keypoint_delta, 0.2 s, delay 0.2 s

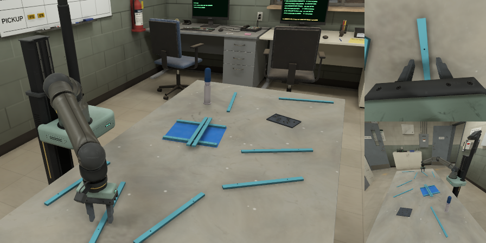R -263 695 791, 0 100 0, -99 0 15, 50. Base. Camera 725, -1 42 91, 100 2 0

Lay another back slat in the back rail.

R499515500500500500500500500
